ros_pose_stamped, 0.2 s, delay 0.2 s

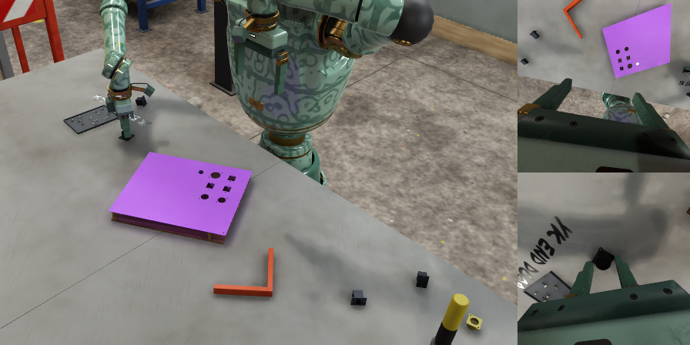R 433 -283 29, -1 0 -100, 40 91 0, 40. L 381 224 400, 0 0 -100, 0 -100 0, 110. Base. Camera 1137 946 972, -57 -53 -63, -71 71 4
right_pose: {position: {x: 0.4325, y: -0.2831, z: 0.0294}, orientation: {x: -0.206, y: -0.979, z: 0.002, w: 0.003}}
right_gripper: {position: 0.0400}
left_pose: {position: {x: 0.3815, y: 0.2238, z: 0.3996}, orientation: {x: -1.000, y: -0.001, z: 0.000, w: 0.001}}
left_gripper: {position: 0.1100}
base: {forward: 0.0000, left: 0.0000, turn_left: 0.000}

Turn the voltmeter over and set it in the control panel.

right_pose: {position: {x: 0.4318, y: -0.2835, z: 0.0193}, orientation: {x: -0.206, y: -0.979, z: 0.001, w: 0.002}}
left_pose: {position: {x: 0.3813, y: 0.2239, z: 0.3998}, orientation: {x: -1.000, y: -0.001, z: 0.000, w: 0.001}}
